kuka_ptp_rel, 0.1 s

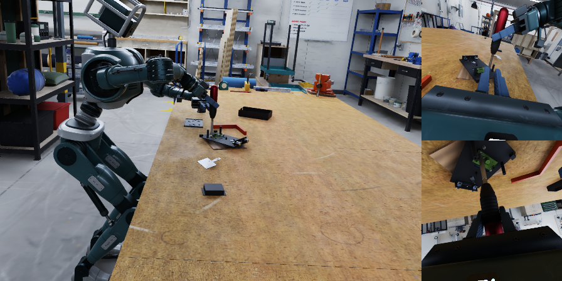R joints 107 40 -103 128 -135 73 -91, 493 -90 171, 78 14 -61, -17 98 0, 34. L joints 39 52 -52 106 -36 37 -83, 459 71 115, 19 -98 -5, -98 -19 1, 12. Torso joints 260. Base. Camera 434 -1712 511, 3 95 -30, 100 -1 6

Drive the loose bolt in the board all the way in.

R: PTP_REL {A1 0.81, A2 0.05, A3 0.61, A4 -0.08, A5 1.32, A6 0.20, A7 -0.58}
R: GRIP(0.1)
